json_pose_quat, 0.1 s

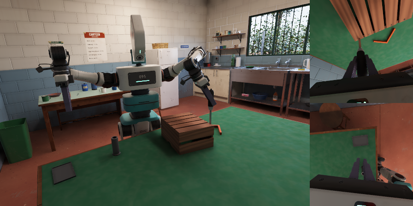R 461 -460 328, 0 0 -100, -100 0 0, 14. L 547 303 273, 13 49 -86, -96 27 0, 31. Base. Camera 1371 -314 555, -92 30 -26, 32 95 -5
{"right": {"position": [0.461, -0.460, 0.328], "rotation": [0.002, -0.708, 0.707, 0.000], "gripper": 0.014}, "left": {"position": [0.547, 0.303, 0.273], "rotation": [0.207, -0.584, 0.768, 0.160], "gripper": 0.031}, "base": [0.000, 0.000, 0.000]}

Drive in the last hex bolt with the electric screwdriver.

{"right": {"position": [0.462, -0.460, 0.327]}, "left": {"position": [0.547, 0.303, 0.275], "rotation": [0.206, -0.584, 0.769, 0.159], "gripper": 0.000}}
